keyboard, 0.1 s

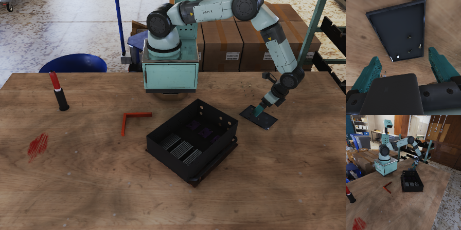R 406 834 962, -26 93 26, -72 0 -70, 94. Camera 897, 0 67 74, 100 0 0

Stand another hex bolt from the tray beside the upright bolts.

> a1 r3
